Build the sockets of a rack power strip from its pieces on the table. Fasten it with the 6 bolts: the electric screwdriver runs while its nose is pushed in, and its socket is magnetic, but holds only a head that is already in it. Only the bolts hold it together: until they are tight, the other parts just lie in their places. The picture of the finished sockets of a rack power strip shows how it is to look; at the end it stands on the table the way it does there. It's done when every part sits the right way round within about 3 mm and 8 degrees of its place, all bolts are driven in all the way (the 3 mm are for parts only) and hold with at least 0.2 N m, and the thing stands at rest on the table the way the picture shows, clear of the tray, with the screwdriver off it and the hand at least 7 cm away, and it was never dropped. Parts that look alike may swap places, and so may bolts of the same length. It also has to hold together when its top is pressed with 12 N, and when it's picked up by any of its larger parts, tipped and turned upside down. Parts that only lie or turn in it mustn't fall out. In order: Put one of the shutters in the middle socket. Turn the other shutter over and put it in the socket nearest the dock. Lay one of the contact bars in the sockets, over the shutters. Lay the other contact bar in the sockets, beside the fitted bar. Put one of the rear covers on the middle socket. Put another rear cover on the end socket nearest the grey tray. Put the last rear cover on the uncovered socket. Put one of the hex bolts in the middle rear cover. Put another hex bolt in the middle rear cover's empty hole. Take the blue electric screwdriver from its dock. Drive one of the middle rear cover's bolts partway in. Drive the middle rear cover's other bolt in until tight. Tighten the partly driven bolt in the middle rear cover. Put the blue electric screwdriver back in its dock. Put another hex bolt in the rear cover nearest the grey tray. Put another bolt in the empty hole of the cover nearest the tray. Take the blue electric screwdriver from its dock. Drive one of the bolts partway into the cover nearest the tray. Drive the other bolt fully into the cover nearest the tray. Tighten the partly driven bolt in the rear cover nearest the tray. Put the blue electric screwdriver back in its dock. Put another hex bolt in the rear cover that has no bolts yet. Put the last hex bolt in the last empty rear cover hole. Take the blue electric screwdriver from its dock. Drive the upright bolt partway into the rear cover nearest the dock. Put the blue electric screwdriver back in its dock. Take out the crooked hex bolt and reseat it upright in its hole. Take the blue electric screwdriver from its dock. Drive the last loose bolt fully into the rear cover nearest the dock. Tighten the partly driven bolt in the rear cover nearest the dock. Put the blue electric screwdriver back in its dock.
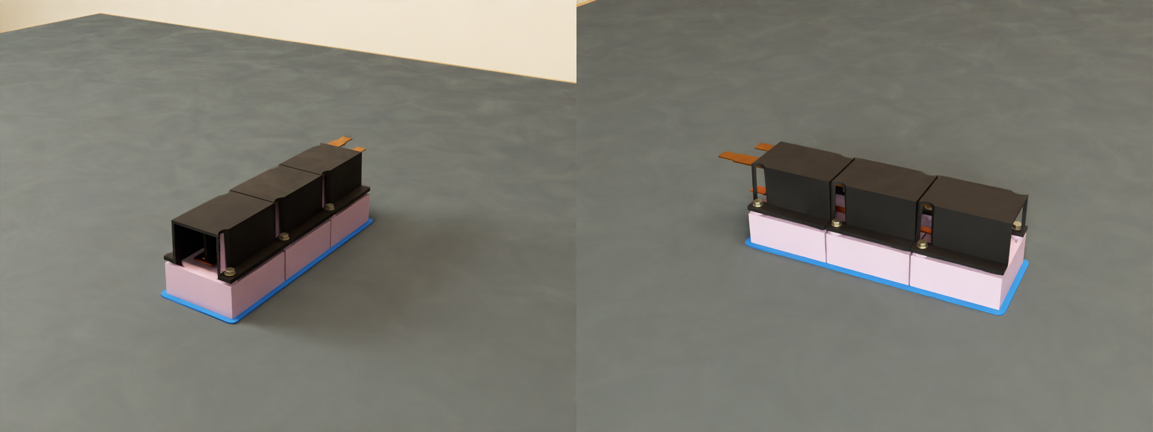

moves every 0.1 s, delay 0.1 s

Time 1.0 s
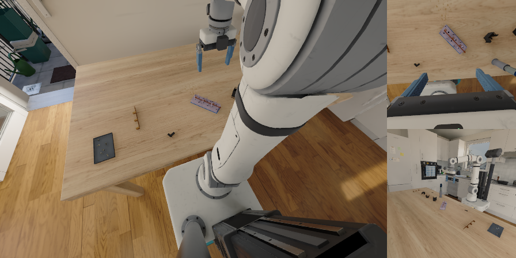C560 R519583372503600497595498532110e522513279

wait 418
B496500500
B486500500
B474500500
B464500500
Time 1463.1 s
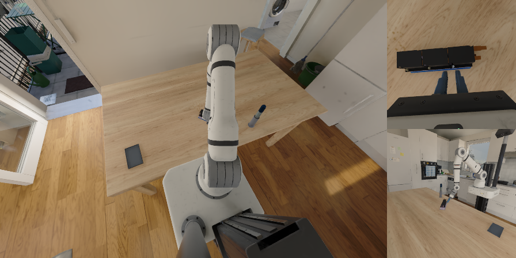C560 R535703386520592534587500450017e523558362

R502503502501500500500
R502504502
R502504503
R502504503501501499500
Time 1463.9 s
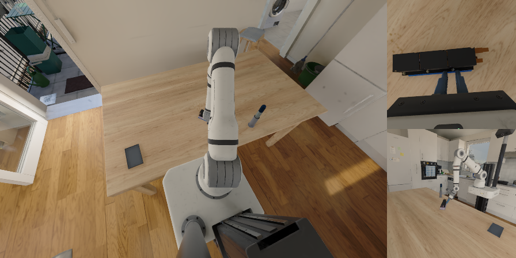C560 R536705388520591535587500450017e523561364

hold
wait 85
R501500500499500501500
R501500501497500502500
R501500501494500503500
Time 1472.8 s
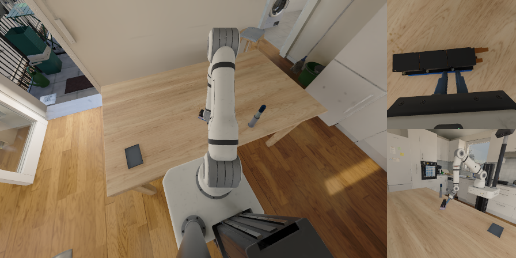C560 R536705388520592535587500450017e524561364

R500500500493500504500
R500499500492500505500
R500499501491500505500
R501499501491500504500
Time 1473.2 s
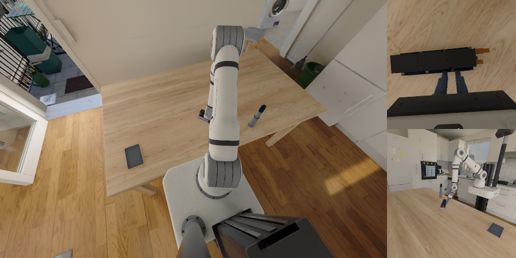C560 R536705388515595526586500450017e527559363

R500500500493500503500
R500500500496500503500
R500500500498500502500
hold
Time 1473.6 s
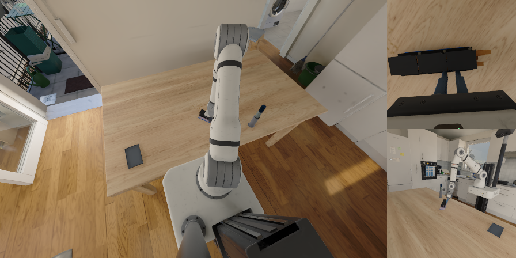C560 R536705389510598516586500450017e529557362

hold
hold
hold
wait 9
R501501501500499499500
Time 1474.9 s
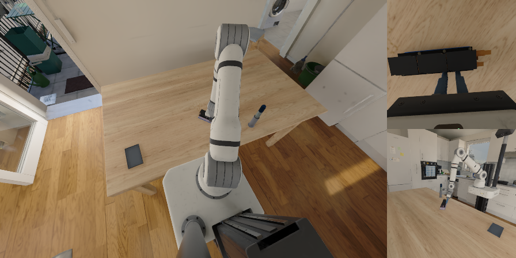C560 R536705389509598515587500450017e529557362

hold
R501501501
hold
hold
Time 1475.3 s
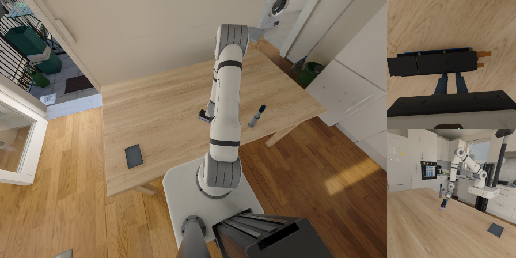C560 R537706389510598516587499451017e529558362

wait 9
R500501500
hold
hold
R500500500
hold
hold
hold
hold
hold
R500500500500500500497
R500500500500500500496
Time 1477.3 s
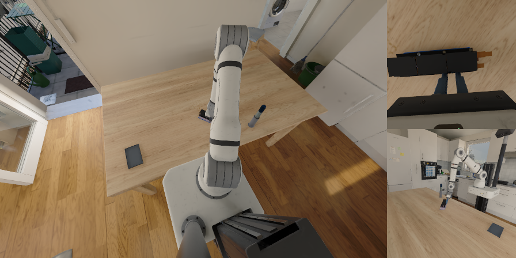C560 R537706389510598516587499451017e529558362

R500500500500500500509
R500500500500500500497
hold
hold
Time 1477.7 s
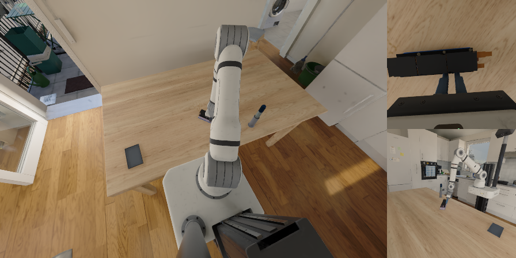C560 R537706389510598516587499451015e529558362

R500499500500500500497
hold
hold
hold
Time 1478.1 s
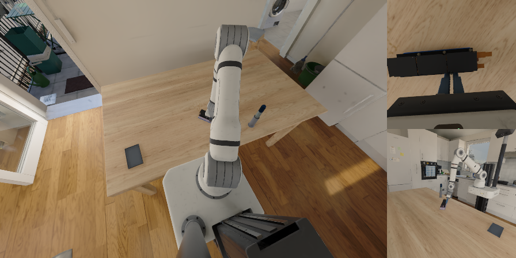C560 R537706389510598515587499451007e529558362

hold
R500500499500500500496
hold
R500500500
R500500500500500500509
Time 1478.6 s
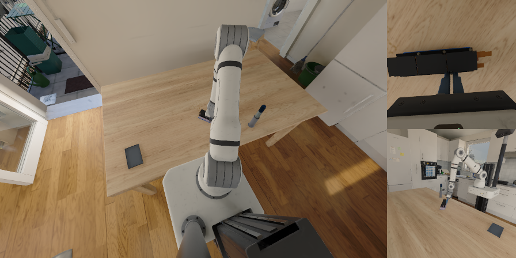C560 R537706389510598515587499451006e529558362

R500500500
hold
hold
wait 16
R500498500
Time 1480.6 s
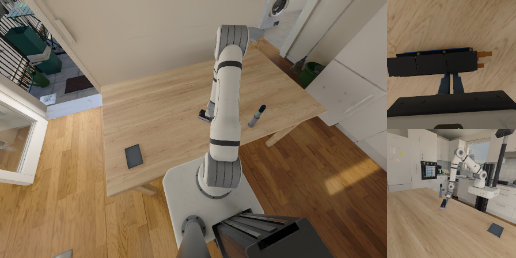C560 R537706389510598515587499451007e529558362

R500496499
R499495499
R499497499
hold
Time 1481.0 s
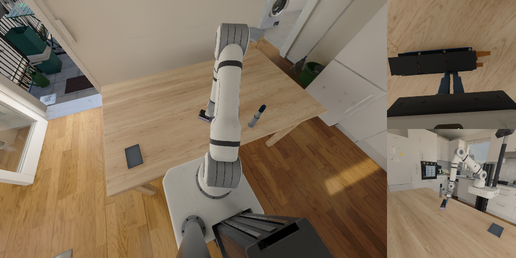C560 R536705389510598516587499451007e529557362

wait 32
R500499500
R500497499
R499494498
R498490497
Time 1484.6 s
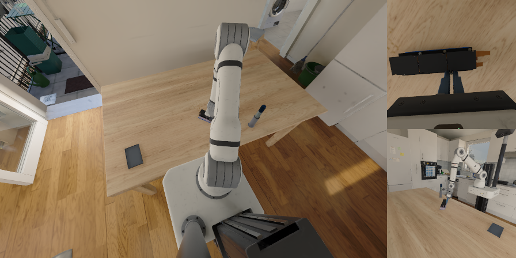C560 R536704389510598515587499451007e529557361

R497487495
R495486494499500501500
R489487494498499502500
R479491493496497504500
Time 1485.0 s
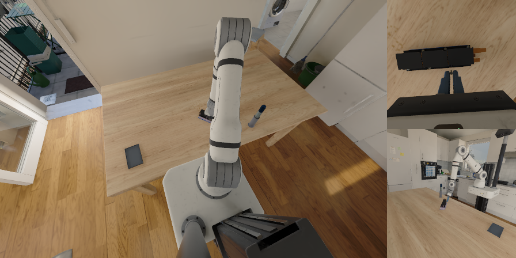C560 R535699387510598515587499451007e528552358

R474495493496496505500
R478499494496497504500
R485500496497498503500
R488500497498498502500
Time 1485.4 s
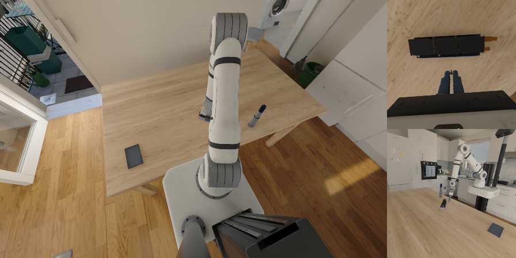C560 R526697384504599510589502454007e523549356

R487500497498498503500
R487501497498498503500
R488501497498498502500
R488501496498498502500
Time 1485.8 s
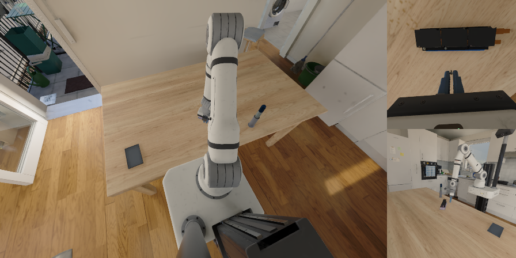C560 R521698383500600507590504457007e521549356

R484501495497497503500
R471502491494495505500
R457503487492493507500
R450502484491492507500
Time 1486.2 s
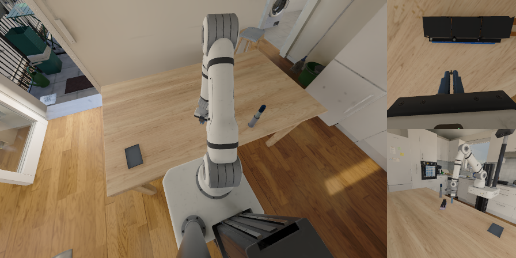C560 R512698381495600502592506461007e517550356

R450501483491492507500
R451502482491492508500
R451503481490493508500
R452504481490496507500
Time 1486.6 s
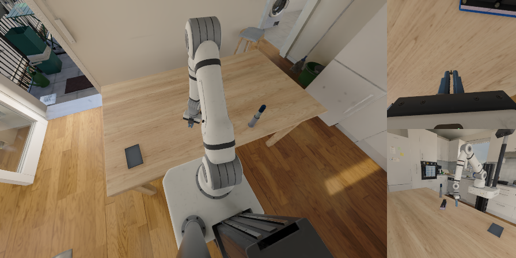C560 R492700373485598488595511471007e505552356

R453504479490499507500
R452503477489503508500
R452501475488507508500
R452501475488511508500
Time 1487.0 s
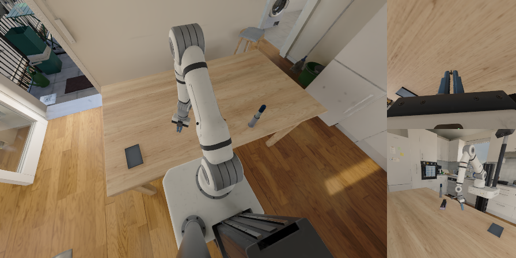C560 R472702365476593473594516471007e493556356

R453502474487513508500
R454503473486514508500
R455502472486515508500
R455501471486515508500
